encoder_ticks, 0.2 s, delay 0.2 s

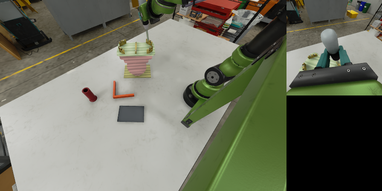R joints 19 -11 43 120 -80 50 -113, 422 49 1102, 80 -41 -43, -34 -91 23, 32. Camera 28 452 1291, 36 -36 -86, -71 -71 0
2268,1922,2538,3411,1139,2622,759,32

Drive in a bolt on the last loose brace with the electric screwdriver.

2259,1902,2492,3409,1208,2570,735,22
